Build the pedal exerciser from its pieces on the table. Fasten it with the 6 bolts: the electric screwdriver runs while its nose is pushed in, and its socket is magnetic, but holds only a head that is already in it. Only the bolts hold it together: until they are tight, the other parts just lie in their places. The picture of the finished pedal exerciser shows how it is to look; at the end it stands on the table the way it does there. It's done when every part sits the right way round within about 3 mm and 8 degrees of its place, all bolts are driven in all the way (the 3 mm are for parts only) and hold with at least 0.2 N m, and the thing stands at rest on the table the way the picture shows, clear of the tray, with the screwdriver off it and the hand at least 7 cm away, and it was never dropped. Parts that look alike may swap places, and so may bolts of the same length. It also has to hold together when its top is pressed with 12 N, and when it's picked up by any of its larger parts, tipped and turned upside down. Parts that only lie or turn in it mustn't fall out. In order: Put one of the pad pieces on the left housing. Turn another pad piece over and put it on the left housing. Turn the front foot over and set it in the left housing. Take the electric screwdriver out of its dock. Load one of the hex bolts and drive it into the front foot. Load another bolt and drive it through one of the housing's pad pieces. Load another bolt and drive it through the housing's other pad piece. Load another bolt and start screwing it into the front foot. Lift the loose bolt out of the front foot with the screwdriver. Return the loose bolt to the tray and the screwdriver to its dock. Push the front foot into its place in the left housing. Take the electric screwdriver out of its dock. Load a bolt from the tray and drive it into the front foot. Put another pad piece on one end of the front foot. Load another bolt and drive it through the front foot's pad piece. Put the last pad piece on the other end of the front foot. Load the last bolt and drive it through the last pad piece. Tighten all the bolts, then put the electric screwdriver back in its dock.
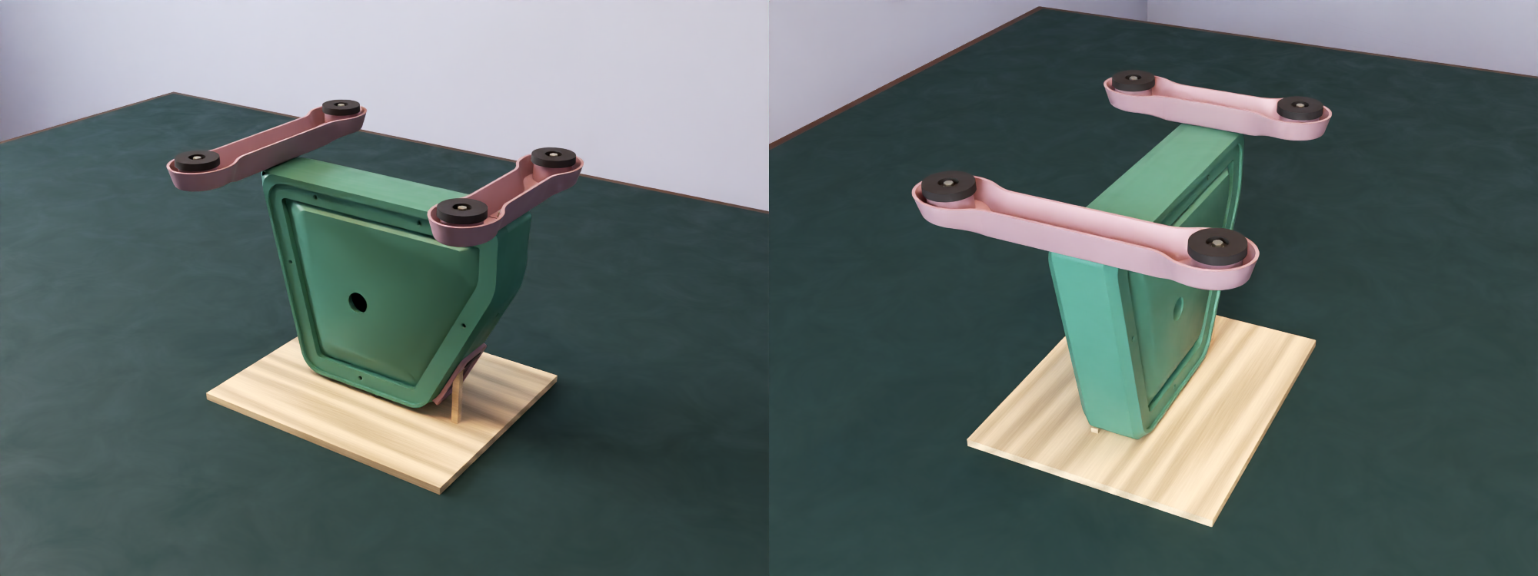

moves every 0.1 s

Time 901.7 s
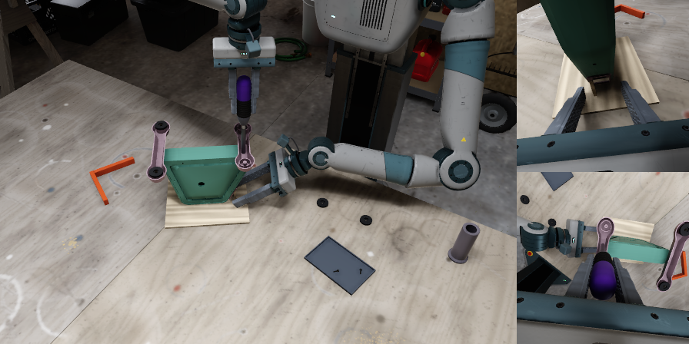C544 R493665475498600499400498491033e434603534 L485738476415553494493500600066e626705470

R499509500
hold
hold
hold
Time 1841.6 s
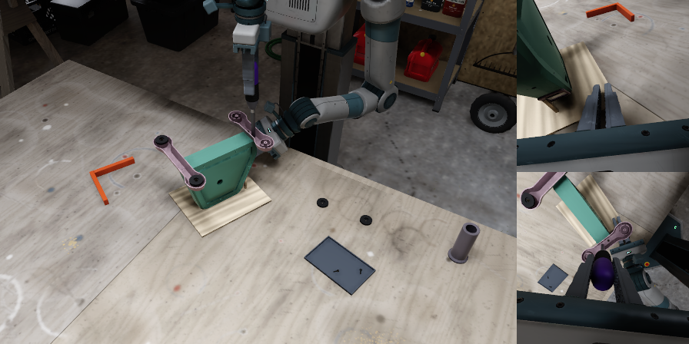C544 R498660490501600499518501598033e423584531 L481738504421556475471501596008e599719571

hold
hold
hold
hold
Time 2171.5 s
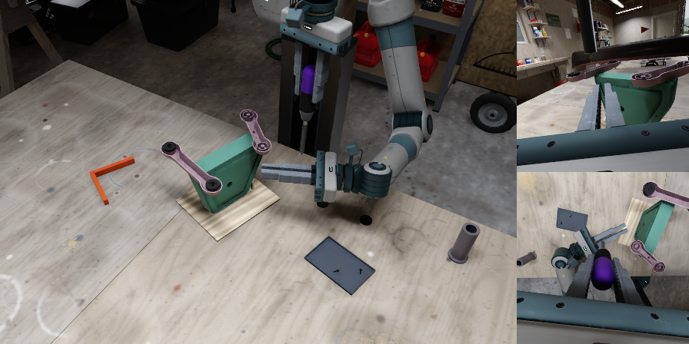C544 R528640455500600500424500565033e469583516 L504695456401499510510500599008e613711522

hold
hold
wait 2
R500498502500501500500
R500498501500503500500
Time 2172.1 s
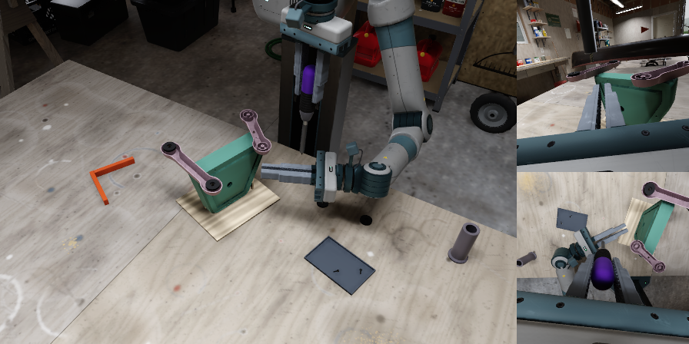C544 R528640455500600500424500565033e469583516 L504695456401499510510500599008e613711522

R500498501500507500500
R500498502500514500500
R500498503499521500500
R501498503499529500500
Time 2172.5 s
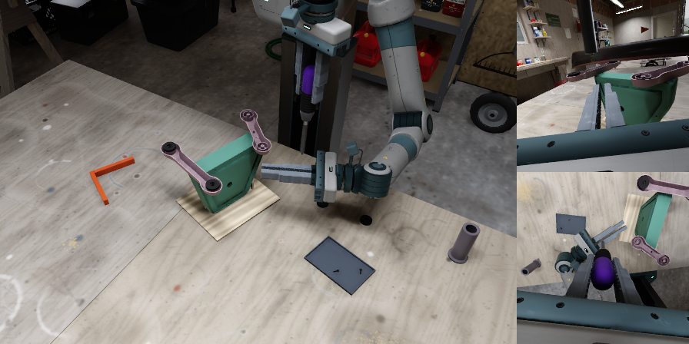C544 R528640455500600500433500574033e469583516 L504695456401499510510500599008e613711522

R500498502499535500500
R500498502500540499500e504494502
R500498502500543499500
R500498502500544499500
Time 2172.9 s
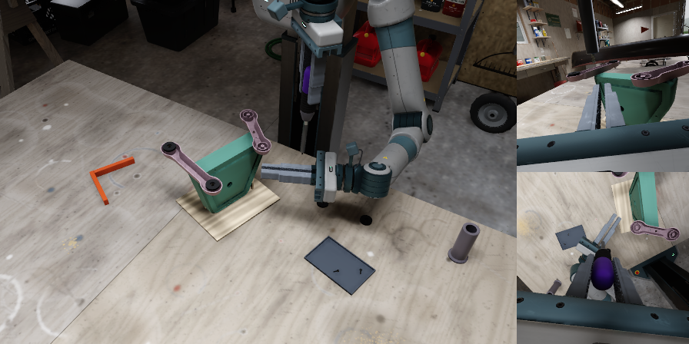C544 R528640455500600500473500596033e469581517 L504695456401499510510500599008e613712522

R500498502500544500500
R500498502500544500500
R500499502500544500500
R500499501500544500500
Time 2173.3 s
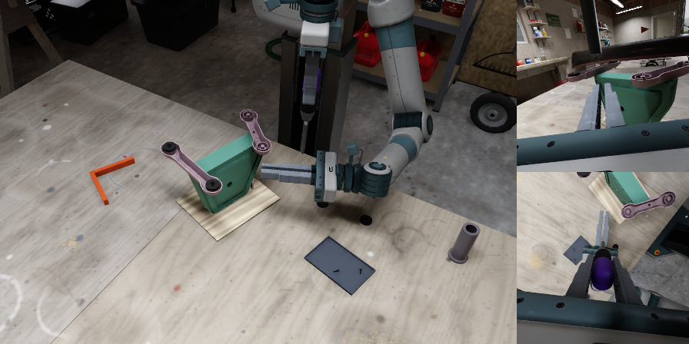C544 R528640455500600500520500598033e470579517 L504695456401499510510500599008e613712522

R500499501499542500500
R500499501499537500500
R500499502500531500500
R500498502500523500500
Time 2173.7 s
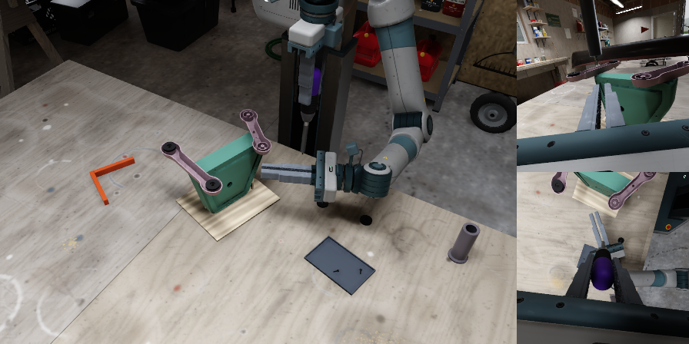C544 R529641455500600500557500582033e470577518 L504695456401499510510500599008e613712522

R500498502500516500500
hold
hold
hold
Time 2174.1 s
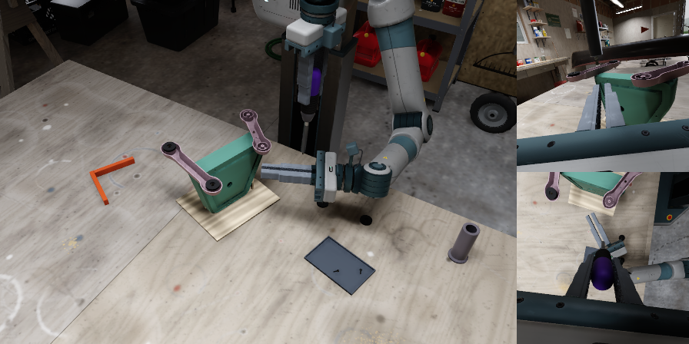C544 R529641454500600500565500576033e471577518 L504695456401499510510500599008e613712522

hold
hold
hold
hold
hold
